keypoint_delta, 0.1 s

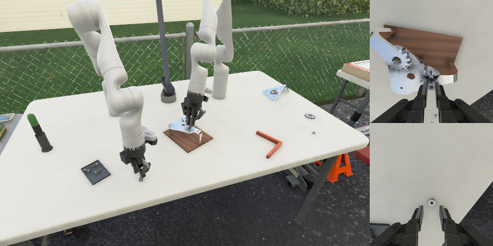R -179 623 567, 0 100 0, 74 0 -67, 32. L 24 567 823, -16 97 -18, 74 0 -67, 15. Camera 679, 0 58 82, 100 0 0

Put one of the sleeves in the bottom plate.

R500500500 L501505500488500510510500490
